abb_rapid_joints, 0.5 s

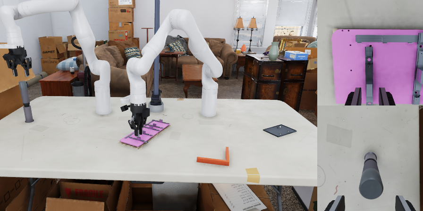R joints -24 27 65 90 -25 79 86, 230 -725 286, 0 1 -100, -11 -99 -1, 61. L joints 41 48 -4 80 4 52 72, 466 -56 66, 0 -1 -100, -89 46 0, 22. Camera 1581 92 585, -94 -4 -33, -5 100 0
T_ROB_R: MoveAbsJ [-24.5,27.0,64.9,90.0,-24.6,79.1,85.6], vmax, fine, tool0;
T_ROB_R: g_MoveTo 60.7;
T_ROB_L: MoveAbsJ [40.9,48.1,-4.2,80.0,3.5,51.9,71.8], vmax, fine, tool0;
T_ROB_L: g_MoveTo 21.7;

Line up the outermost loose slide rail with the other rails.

T_ROB_L: MoveAbsJ [40.8,49.6,-4.2,80.7,3.8,49.7,71.7], vmax, fine, tool0;
